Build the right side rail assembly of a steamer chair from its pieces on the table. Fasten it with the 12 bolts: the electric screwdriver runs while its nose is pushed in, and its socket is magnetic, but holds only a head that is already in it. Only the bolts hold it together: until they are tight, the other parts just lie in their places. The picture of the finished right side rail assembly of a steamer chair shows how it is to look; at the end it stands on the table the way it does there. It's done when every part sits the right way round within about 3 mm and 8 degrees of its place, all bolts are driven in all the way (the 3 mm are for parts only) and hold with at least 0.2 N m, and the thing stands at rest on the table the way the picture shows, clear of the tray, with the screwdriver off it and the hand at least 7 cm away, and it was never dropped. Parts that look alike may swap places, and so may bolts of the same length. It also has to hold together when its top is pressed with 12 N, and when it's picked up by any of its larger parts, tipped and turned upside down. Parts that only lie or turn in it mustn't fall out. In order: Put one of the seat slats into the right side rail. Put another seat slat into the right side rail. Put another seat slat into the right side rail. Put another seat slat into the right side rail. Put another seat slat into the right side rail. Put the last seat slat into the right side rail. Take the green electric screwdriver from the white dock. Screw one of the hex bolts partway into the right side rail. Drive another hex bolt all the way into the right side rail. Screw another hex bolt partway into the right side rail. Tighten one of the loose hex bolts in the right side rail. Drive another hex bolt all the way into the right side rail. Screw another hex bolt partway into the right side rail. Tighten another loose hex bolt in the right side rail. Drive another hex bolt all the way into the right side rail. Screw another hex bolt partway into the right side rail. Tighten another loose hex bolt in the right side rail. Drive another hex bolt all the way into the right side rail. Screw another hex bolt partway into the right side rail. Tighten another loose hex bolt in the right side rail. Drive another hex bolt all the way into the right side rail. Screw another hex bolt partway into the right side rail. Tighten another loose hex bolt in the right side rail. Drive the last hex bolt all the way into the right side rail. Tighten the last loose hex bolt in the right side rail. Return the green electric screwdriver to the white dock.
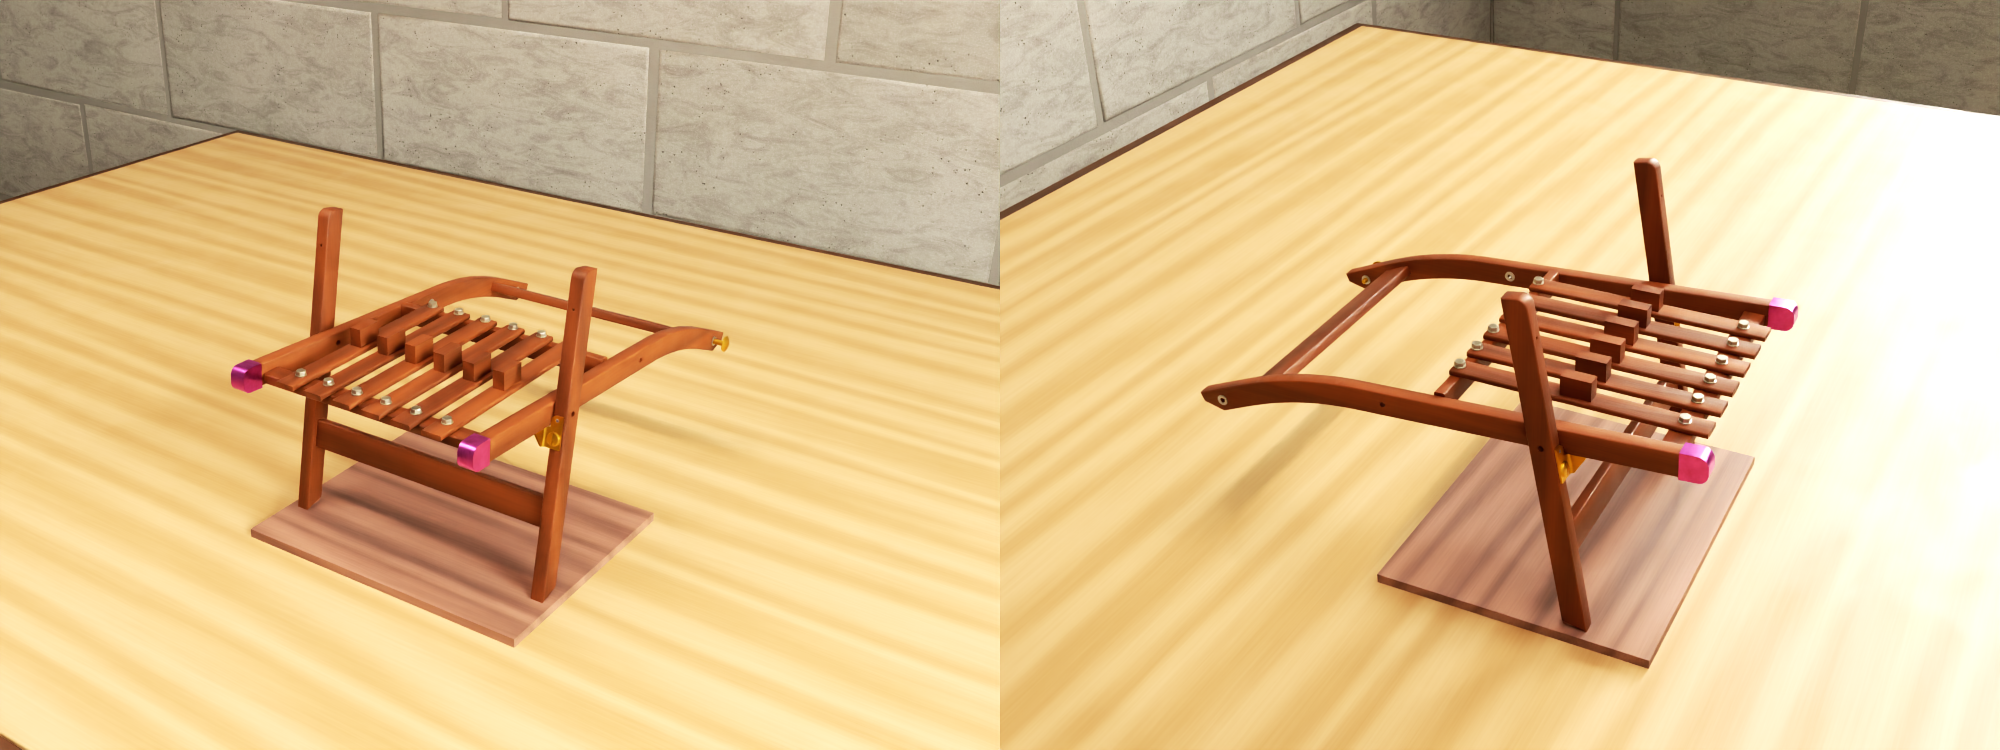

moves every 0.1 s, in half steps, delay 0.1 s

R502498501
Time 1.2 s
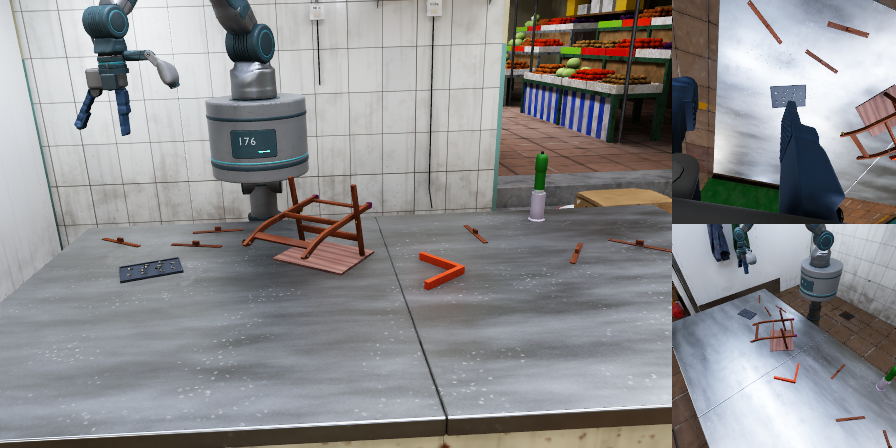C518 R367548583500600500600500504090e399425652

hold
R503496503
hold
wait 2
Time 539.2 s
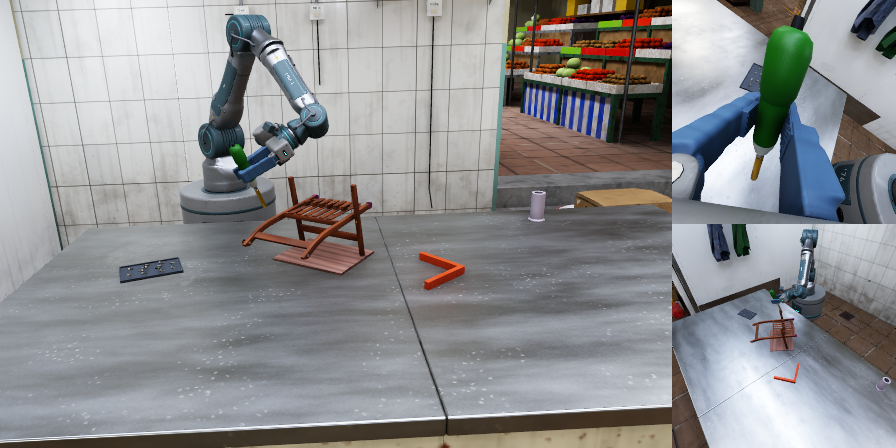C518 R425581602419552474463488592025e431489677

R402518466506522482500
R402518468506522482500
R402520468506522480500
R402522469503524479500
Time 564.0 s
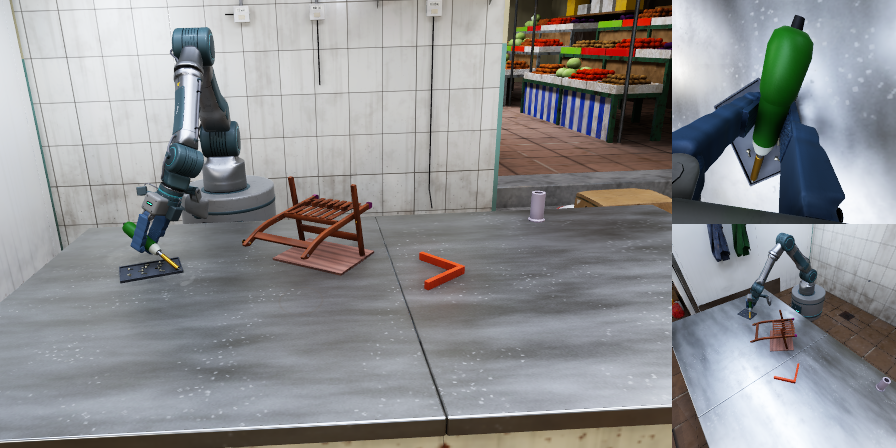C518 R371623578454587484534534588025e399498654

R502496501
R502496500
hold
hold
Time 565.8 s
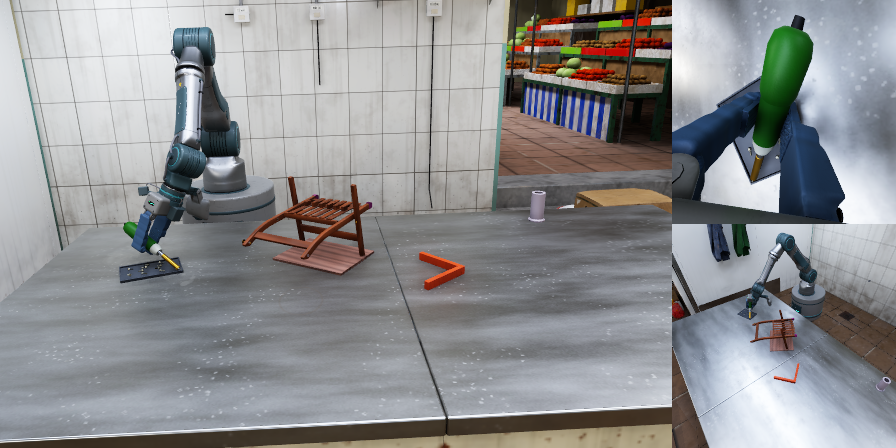C518 R372623577454587484534534587025e399498654

hold
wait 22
R499494502
R497492503
R494488508
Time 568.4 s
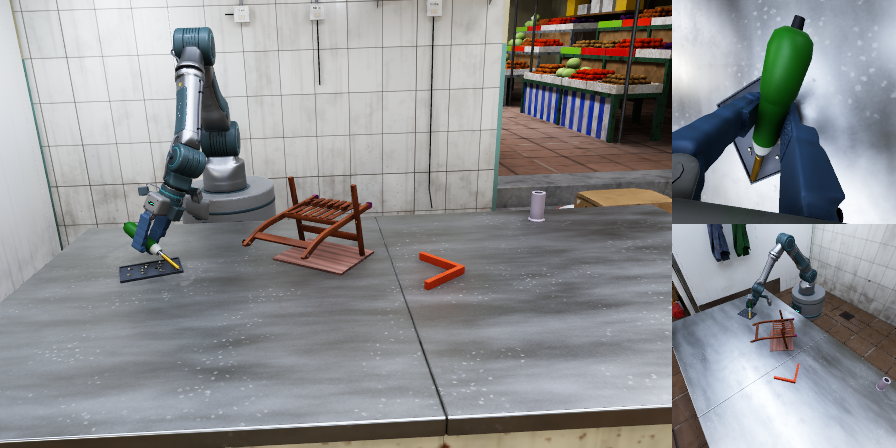C518 R372623577454587484534534588025e399498654

R490482511500500500500
R484478518
R477476524
R476476528
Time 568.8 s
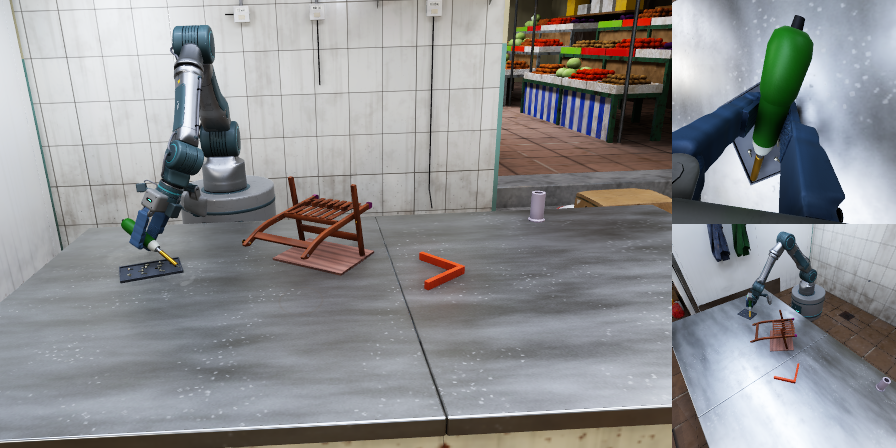C518 R370620579454587484534534588025e398496656

R477478526
R486484518
hold
hold
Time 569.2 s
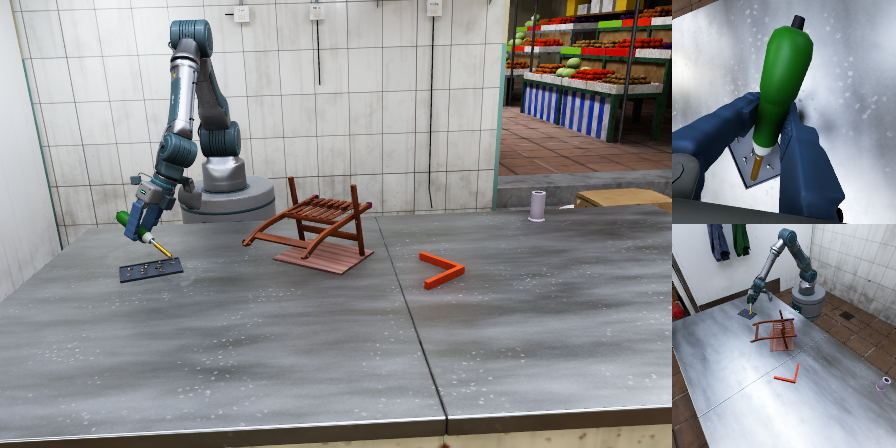C518 R365617584454587484534534588025e396492661

hold
hold
hold
hold
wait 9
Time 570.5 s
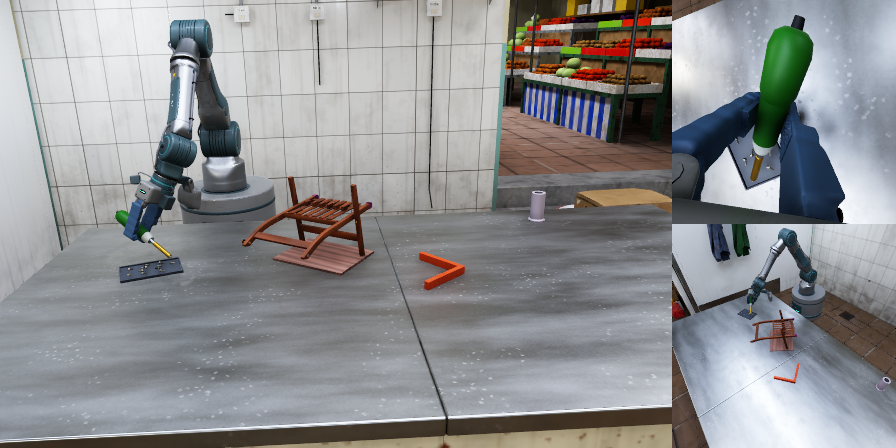C518 R365617584454587484534534588025e396493661

hold
hold
hold
hold
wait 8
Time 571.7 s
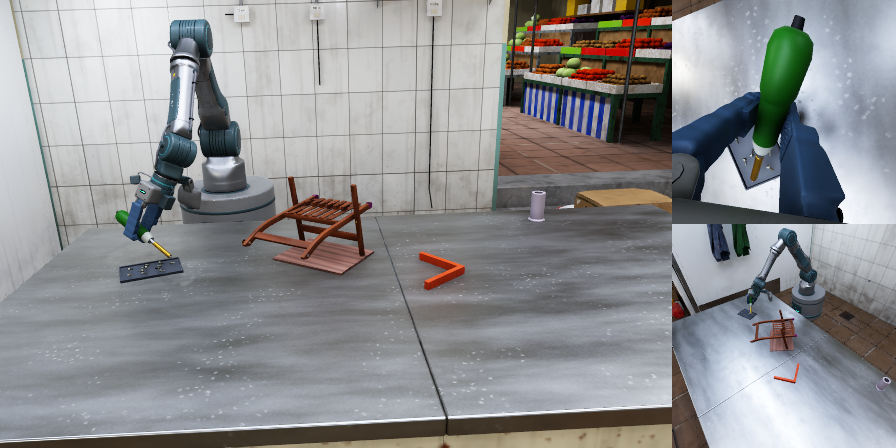C518 R365617584454587484534534588025e396493661

hold
hold
hold
hold
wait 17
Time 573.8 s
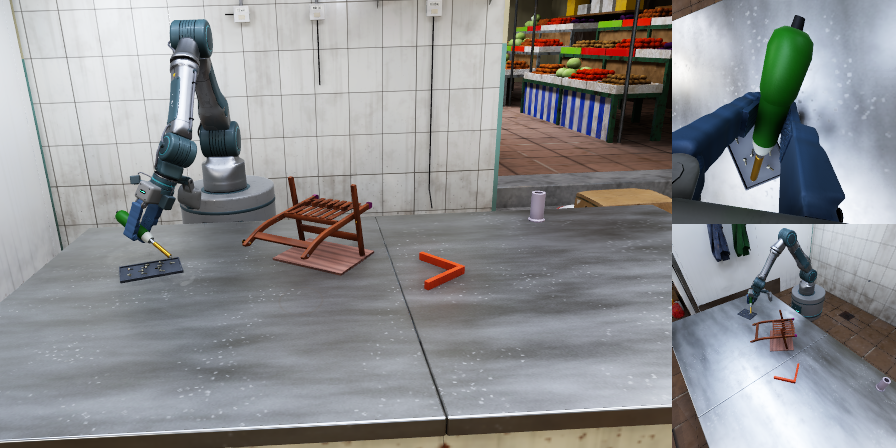C518 R365617584454587484534534588025e396493661

hold
hold
hold
hold
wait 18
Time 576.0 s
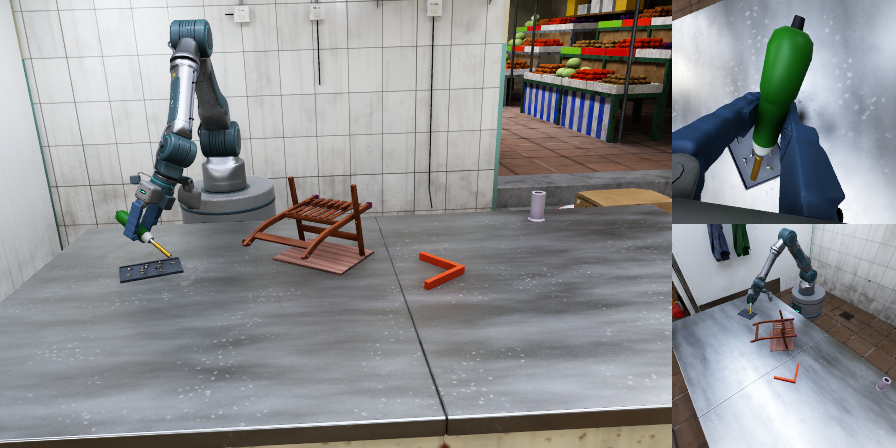C518 R365617584454587484534534588025e396493661

hold
hold
hold
hold
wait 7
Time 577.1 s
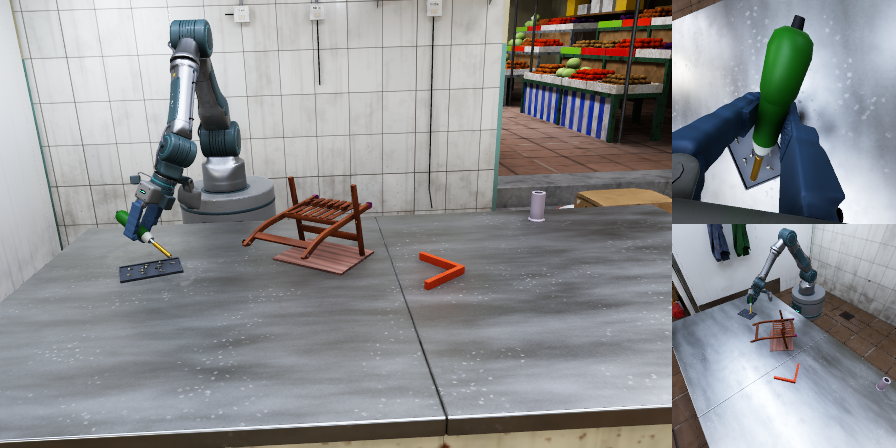C518 R365617584454587484534534588025e396493661

hold
hold
hold
hold
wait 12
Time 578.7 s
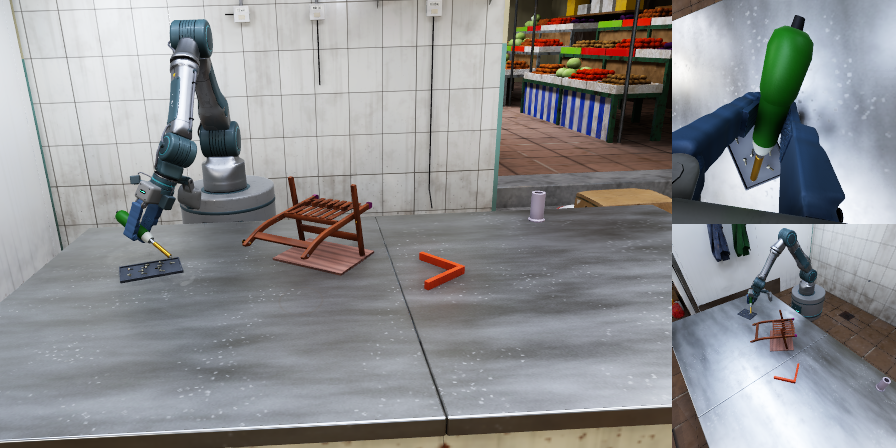C518 R365617584454587484534534588025e396493661

hold
hold
hold
hold
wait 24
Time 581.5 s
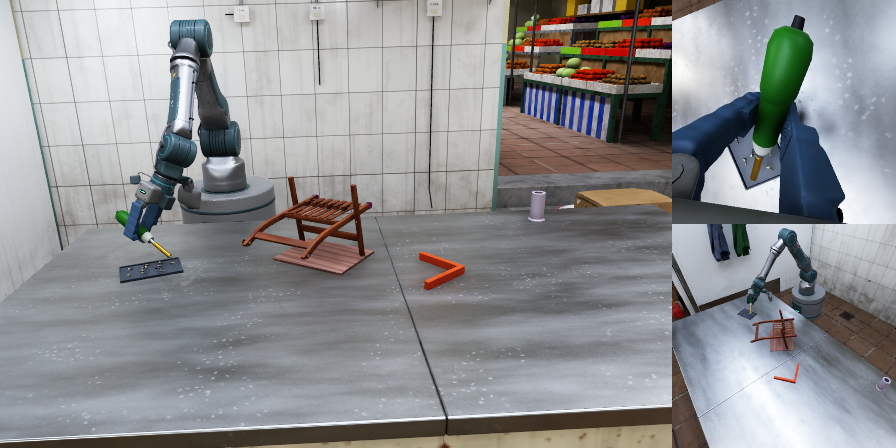C518 R365617584454587484534534588025e396493661

hold
hold
hold
hold
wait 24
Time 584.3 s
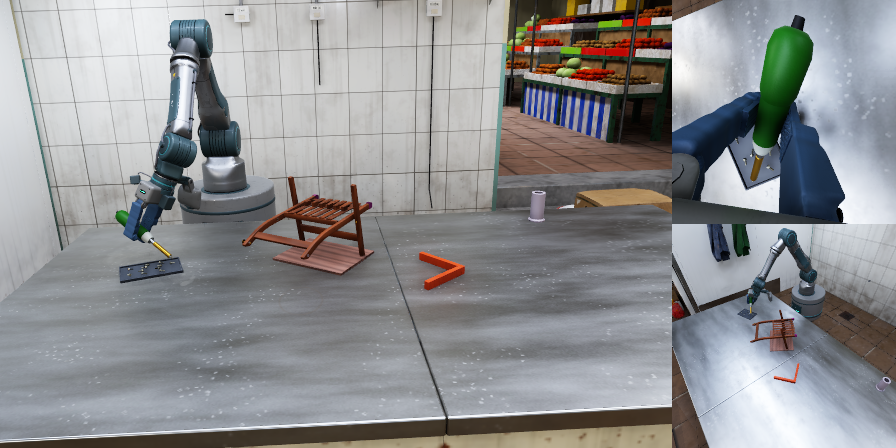C518 R365617584454587484534534588025e396493661

hold
hold
hold
hold
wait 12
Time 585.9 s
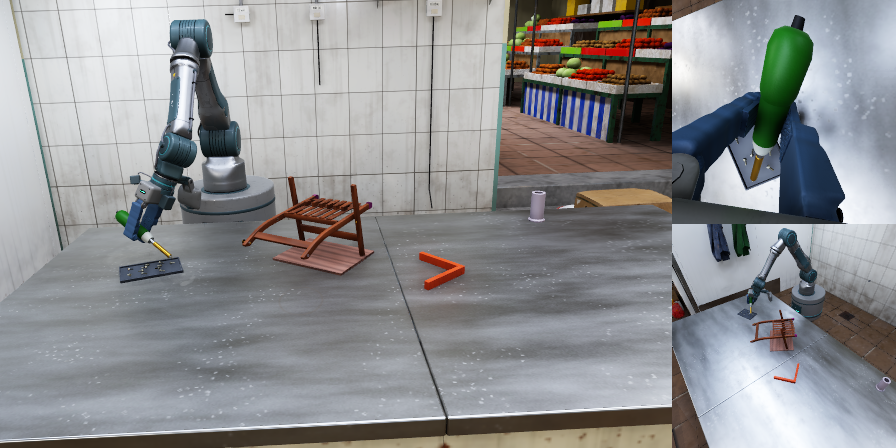C518 R365617584454587484534534588025e396493661

hold
hold
hold
hold
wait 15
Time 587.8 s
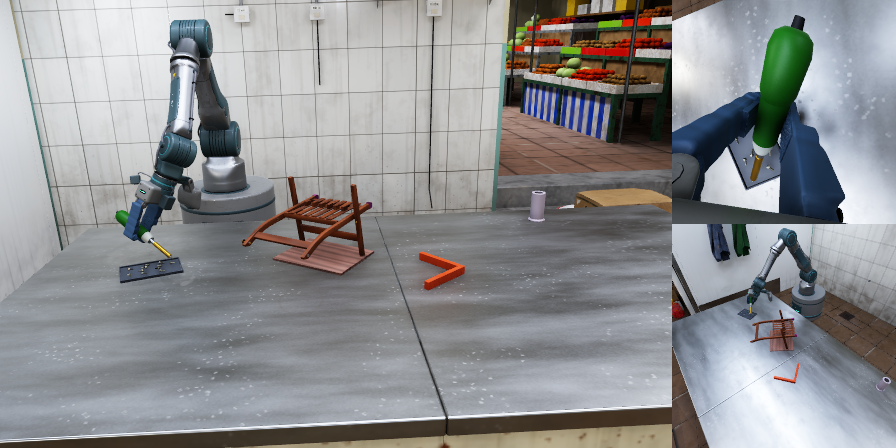C518 R365617584454587484534534588025e396493661

hold
R500494502
R501478504
R505458503
R519436502500498500500
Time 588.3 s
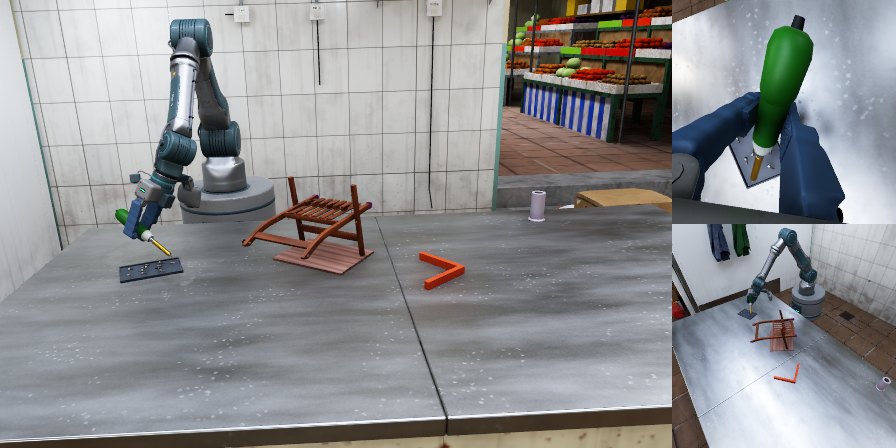C518 R366613584454587484534534588025e396491663

R535424500501494504500
R548422493504484509500
R554428483506474517500
R559434478507468521500
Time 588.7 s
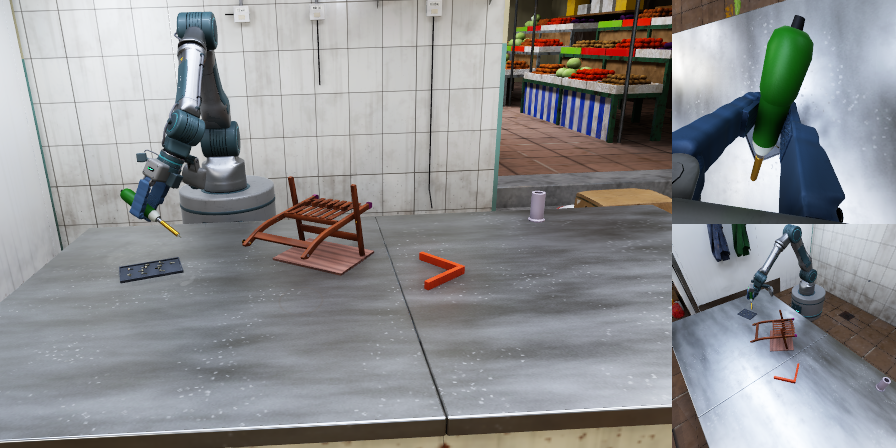C518 R374599582450585481522533592025e400487670

R566436476505466523500
R573438479505466521500
R578440482503466522500
R584440482503468522500
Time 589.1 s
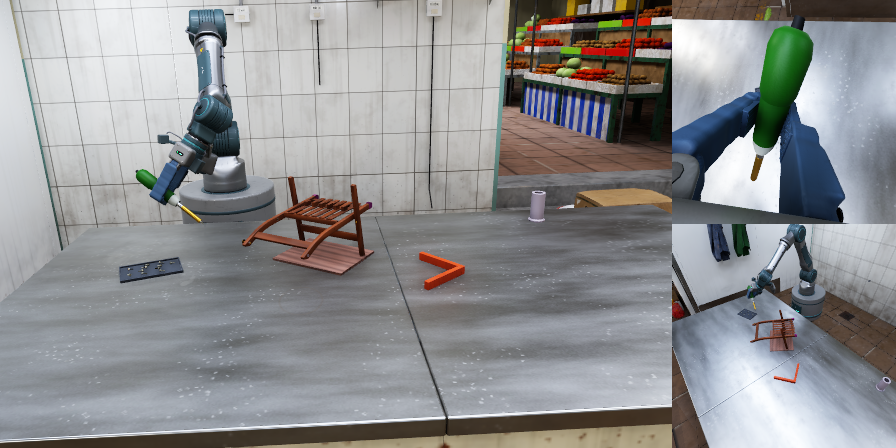C518 R388587577443577472494531595025e407485674

R590442483502468524500
R595442484502468524500
R595444486499470523500
R598444489499472521500
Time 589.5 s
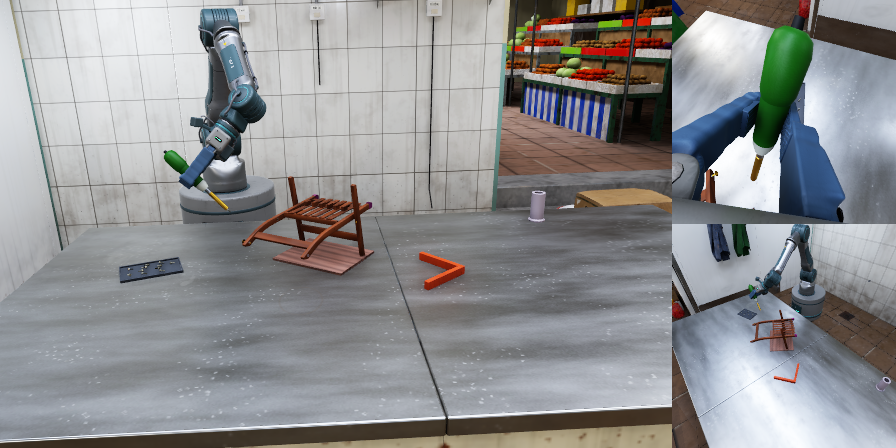C518 R405577574439569461471527592025e413485676

R601446491497472521500
R601448493497472523500
R600448495497472521500
R600450497495474522500
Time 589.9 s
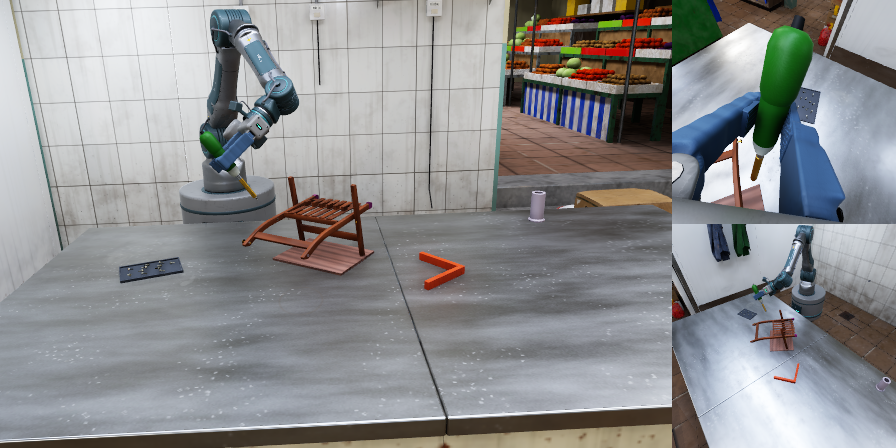C518 R426567572438559448450521584025e421486678

R600450499492474520500
R605454500492474520500
R603456502492476520500
R604456504490476521500
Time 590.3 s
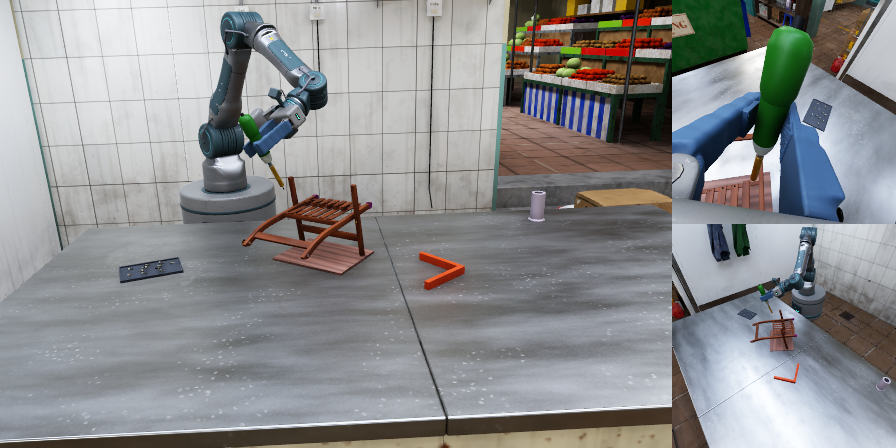C518 R450557572441546434432515571025e431488680

R604458506489476521500
R603458511489476521500
R604460513488476519500
R604460515486474520500
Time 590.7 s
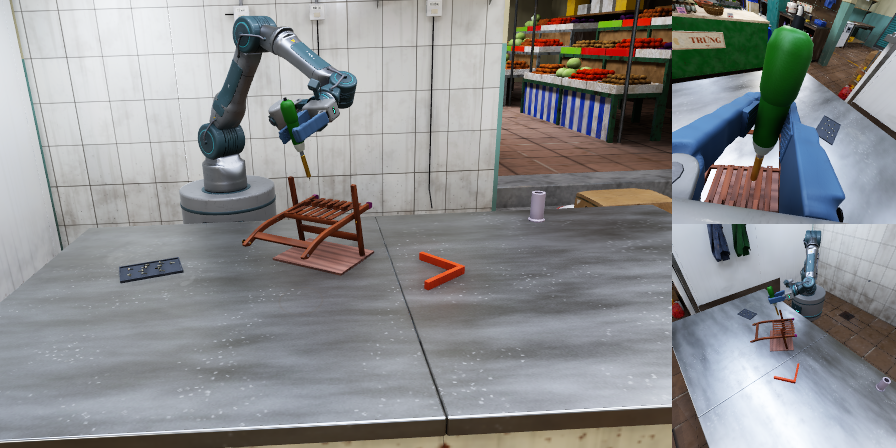C518 R469550573446534423420509560025e438490682

R605464517484474520500
R604468521480474521500
R602476525480476519500
R583502522485482514500
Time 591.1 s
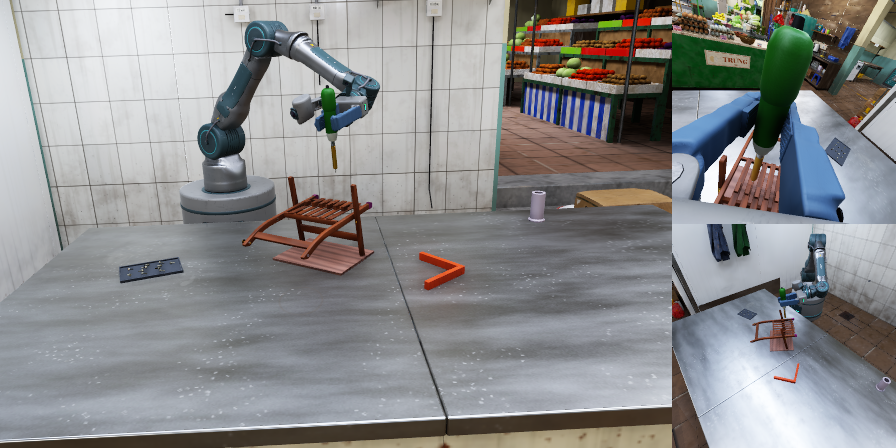C518 R493543577458515410409501542025e449495685

R559532515494490508500
R528552506
R509552502
R497540503500500498500
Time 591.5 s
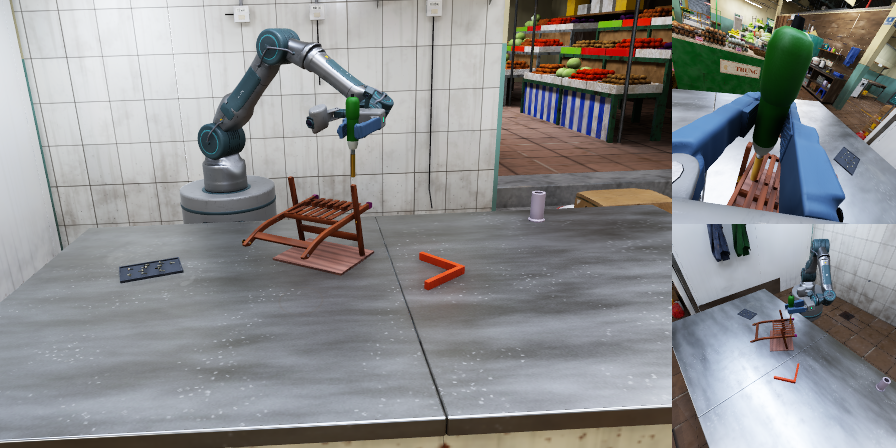C518 R502551578462511408408499538025e454500684

R497530503
R497516503
R499504502
hold
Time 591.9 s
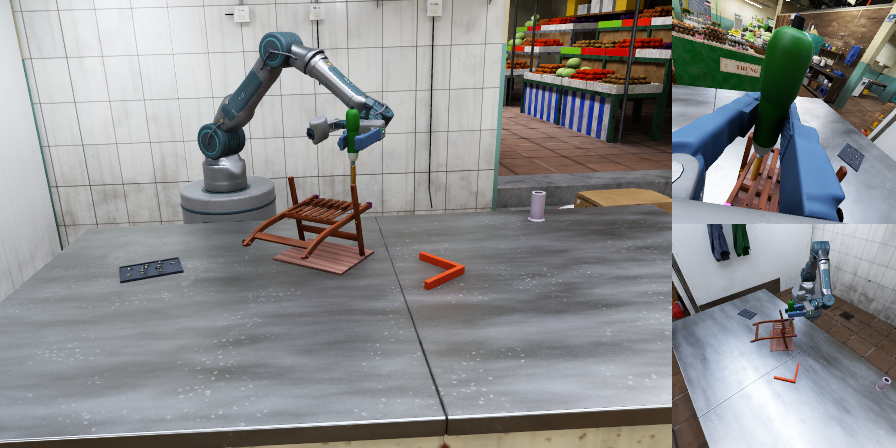C518 R501557579462511408408500538025e457502682

hold
hold
hold
hold
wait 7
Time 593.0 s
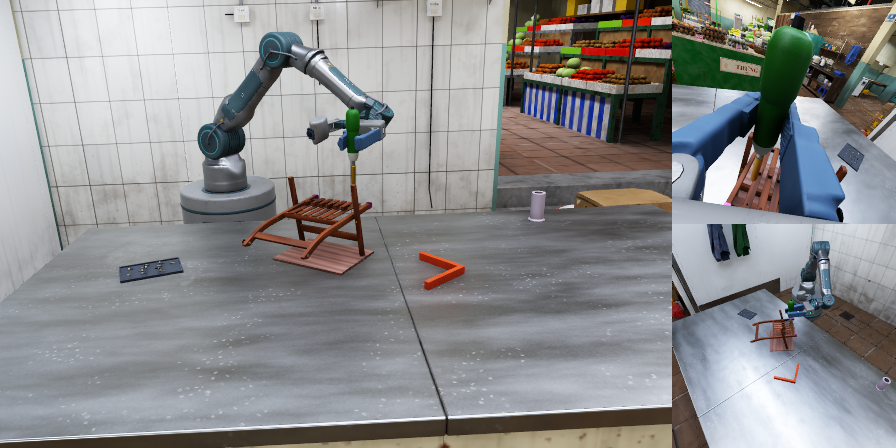C518 R502557579462511408408500538025e457502682

hold
hold
hold
hold
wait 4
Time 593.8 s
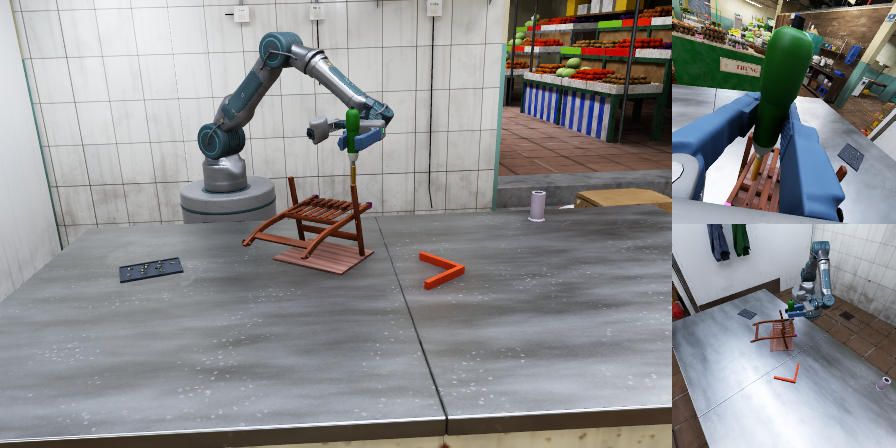C518 R502557579462511408408500538025e457502682

hold
hold
hold
hold
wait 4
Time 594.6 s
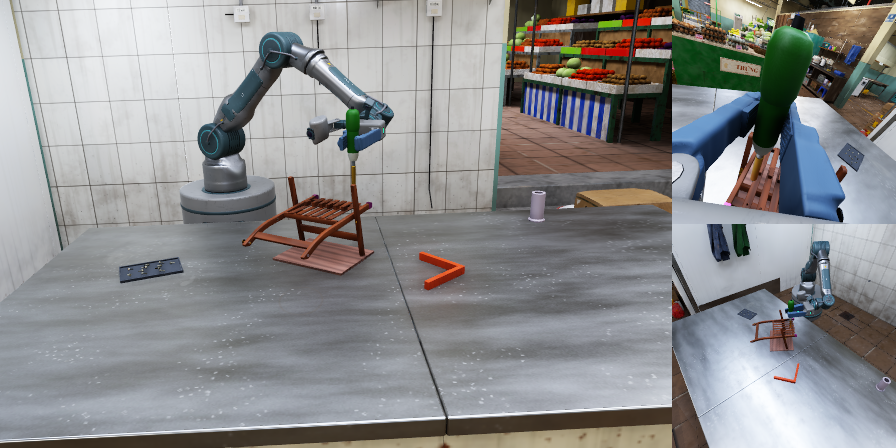C518 R502557579462511408408500538025e457502682

hold
hold
hold
hold
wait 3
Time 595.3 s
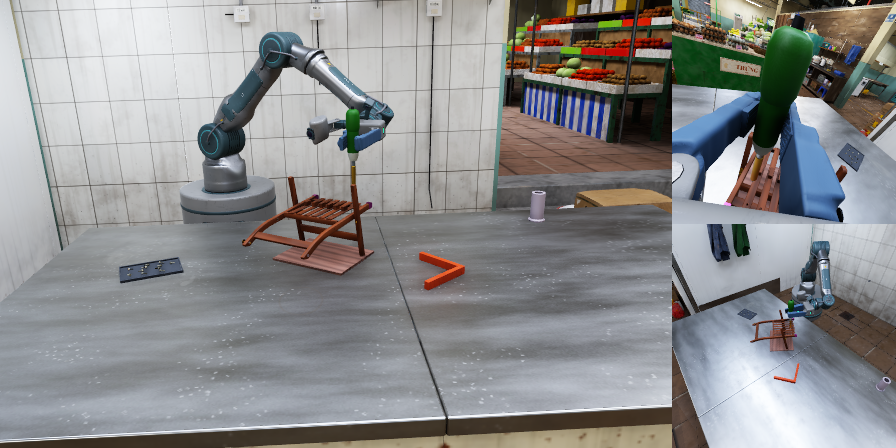C518 R502557579462511408408500538025e457502682

hold
hold
hold
hold
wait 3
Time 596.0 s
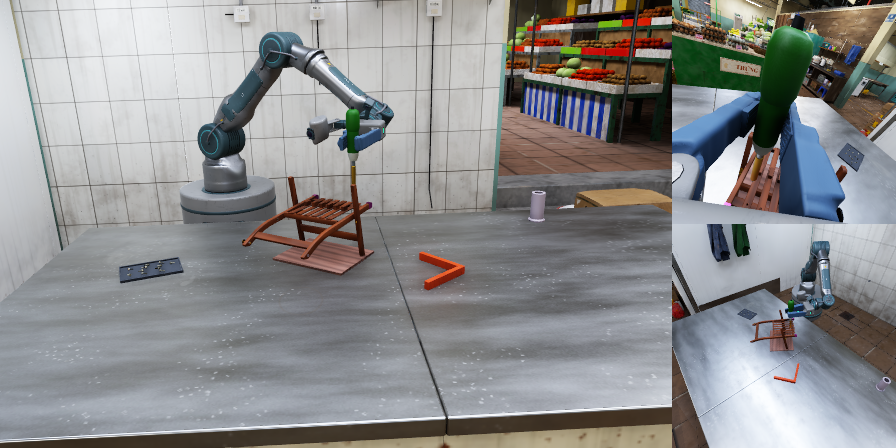C518 R502557579462511408408500538025e457502682

hold
hold
hold
hold
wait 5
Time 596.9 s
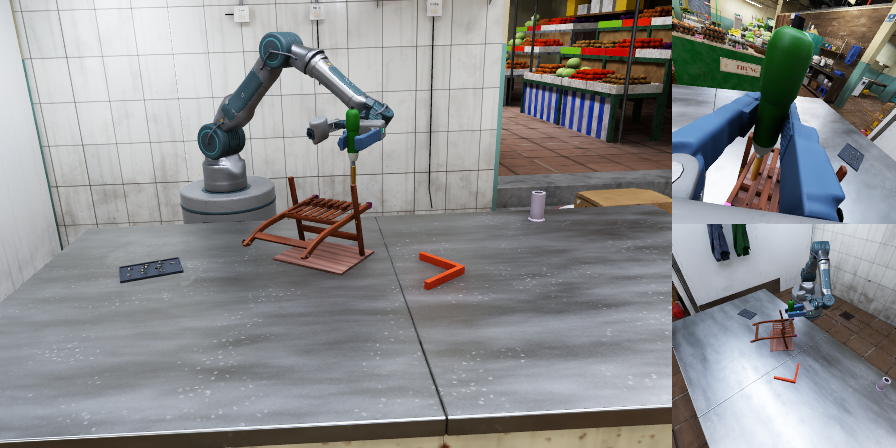C518 R502557579462511408408500538025e457502682

hold
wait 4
R497504507
R498514511
R501522512
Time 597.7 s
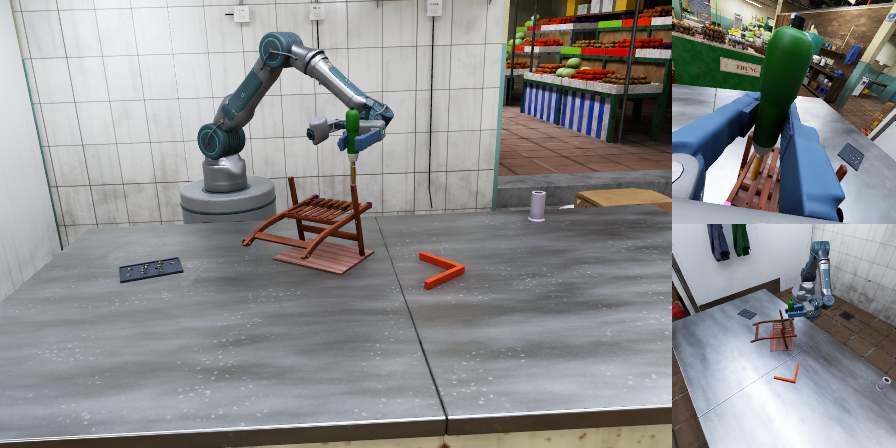C518 R502559579462511408408500538025e457502683

R501524512
R500520510
R497514507
R497506503
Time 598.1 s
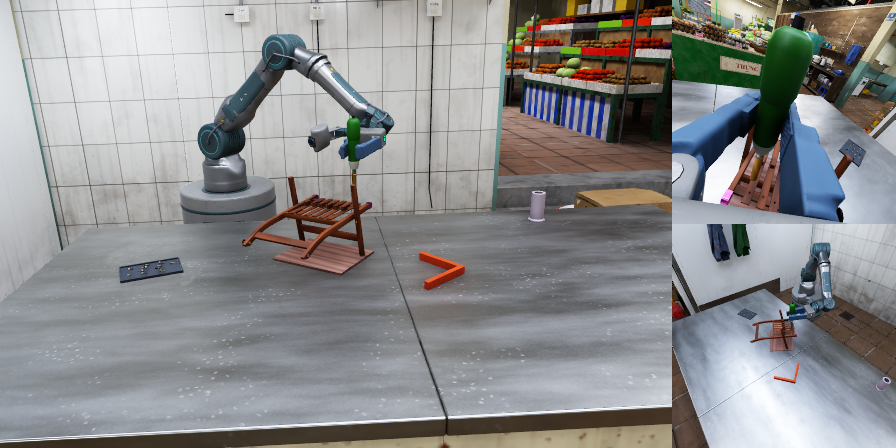C518 R502563581462511408408500538025e459504682

hold
R499498502
hold
R499496502
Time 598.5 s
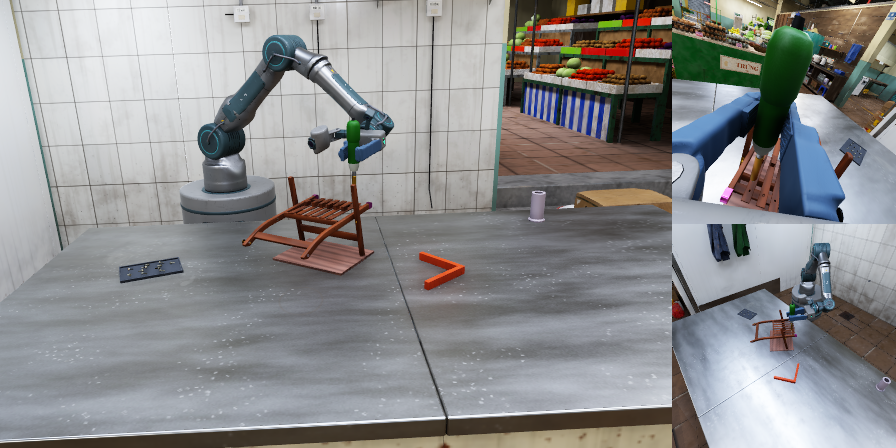C518 R502564581462511408408500538025e459504682

hold
hold
hold
hold
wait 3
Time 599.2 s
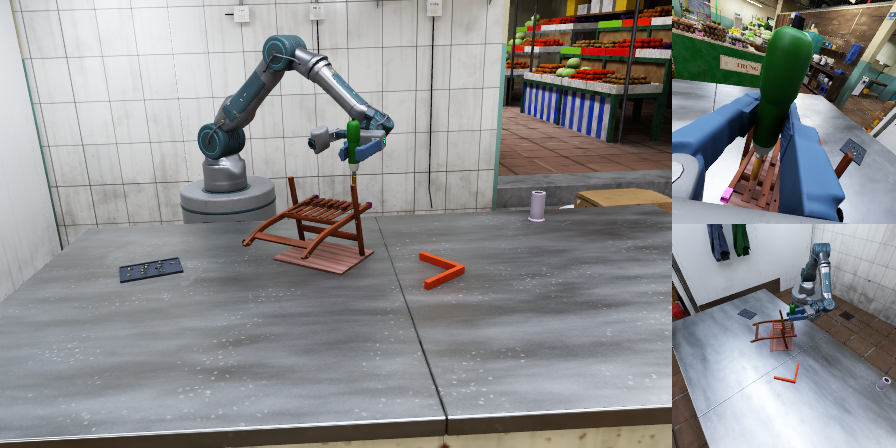C518 R502564581462511408408500538025e459504682

hold
hold
hold
hold
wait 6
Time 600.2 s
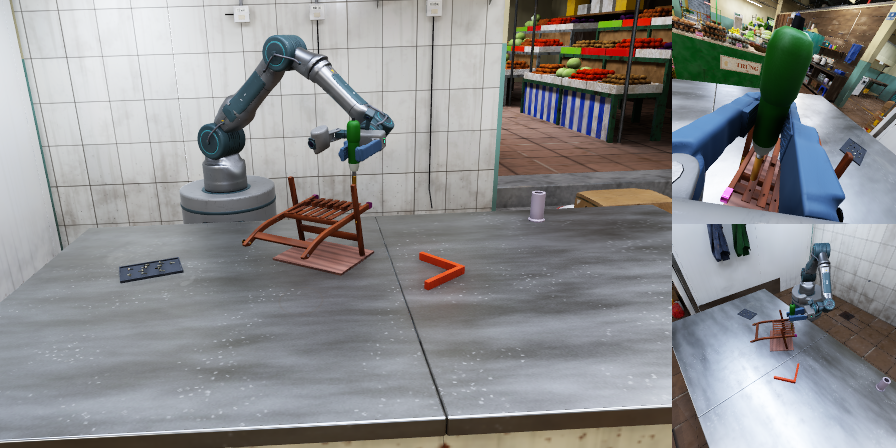C518 R502564581462511408408500538025e459504682

hold
hold
hold
hold
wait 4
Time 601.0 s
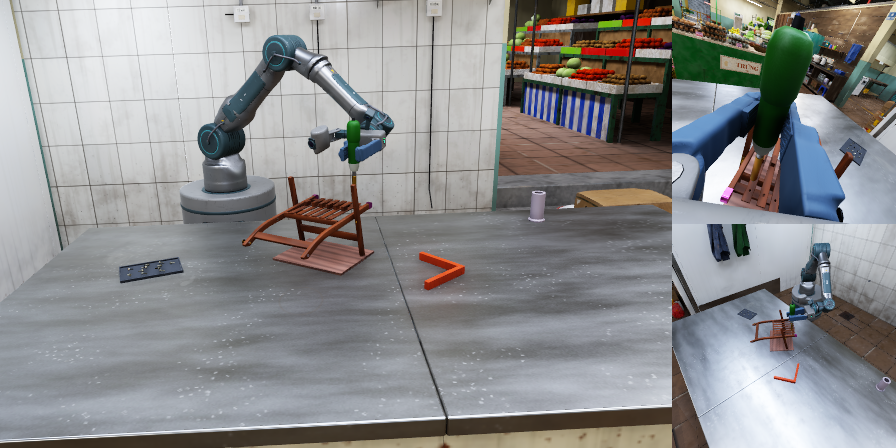C518 R502564581462511408408500538025e459504682

hold
hold
hold
hold
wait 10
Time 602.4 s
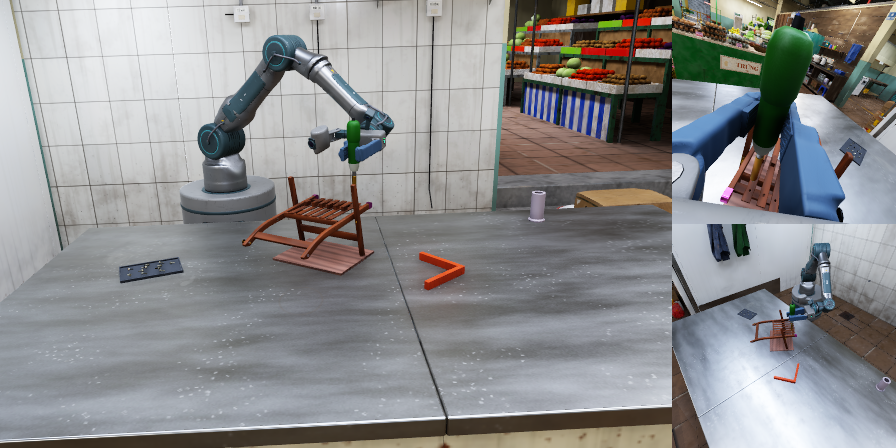C518 R502564581462511408408500538025e459504682

hold
hold
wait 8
R499496502
R501498506
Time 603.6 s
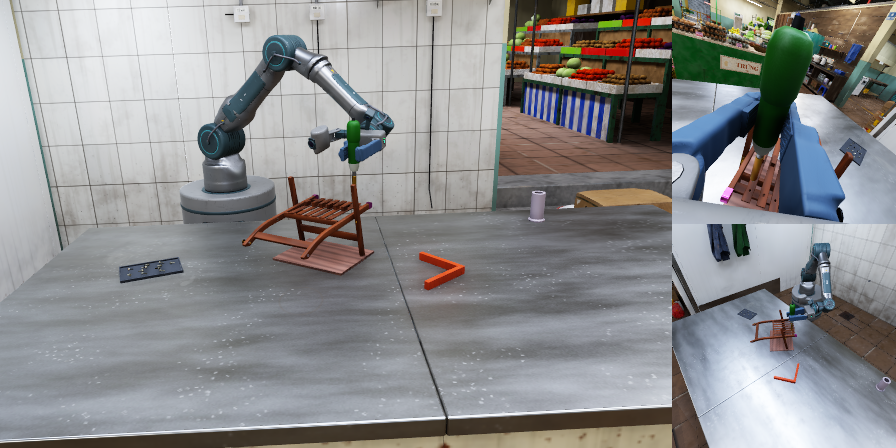C518 R502564581462511408408500538025e459504682

R503500512
R503502514
R501504512
R500504508
